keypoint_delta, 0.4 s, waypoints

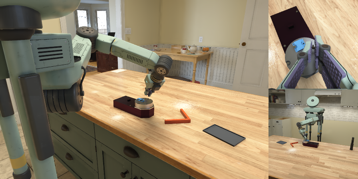R 71 338 957, -23 73 64, 94 1 34, 5. Base. Camera 1222, 0 32 95, 100 1 0

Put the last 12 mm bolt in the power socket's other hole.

R459467561540557407531556403 B500500500
